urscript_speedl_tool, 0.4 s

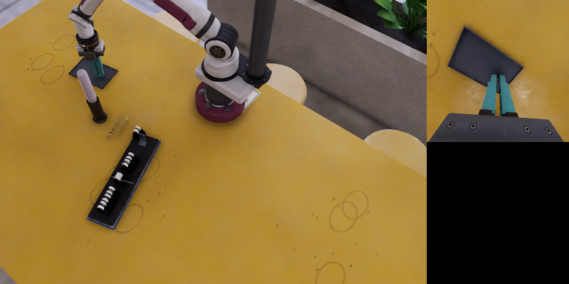R -399 1091 947, 1 100 -6, 100 -1 2, 6. Camera 1875, 0 85 52, 100 0 0

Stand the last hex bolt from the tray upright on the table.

speedl(in_tool([0.001, -0.002, 0.017, 0.00, 0.00, 0.08]), a=5)
rq_move(191)
